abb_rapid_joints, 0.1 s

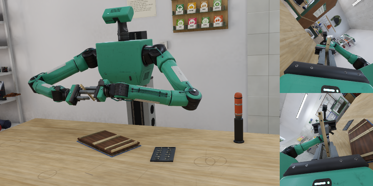R joints 57 51 -77 116 -19 26 -50, 481 -16 221, 0 100 -1, 71 -1 -71, 24. L joints 44 41 -52 112 129 -37 -20, 517 4 256, 0 -100 0, -70 0 71, 9. Torso joints 591. Base. Camera 1797 937 528, -88 -43 -19, -42 90 -8
T_ROB_R: MoveAbsJ [57.3,50.8,-77.2,116.5,-19.1,26.0,-50.4], vmax, fine, tool0;
T_ROB_R: g_MoveTo 24.4;
T_ROB_L: MoveAbsJ [43.7,40.8,-51.8,111.9,129.3,-37.4,-19.7], vmax, fine, tool0;
T_ROB_L: g_MoveTo 9.4;
Set_torso [590.5];
Set_base [0.0,0.0,0.0];

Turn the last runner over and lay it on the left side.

T_ROB_R: MoveAbsJ [56.6,52.3,-76.4,116.6,-18.7,27.4,-50.8], vmax, fine, tool0;
T_ROB_L: g_MoveTo 0.1;
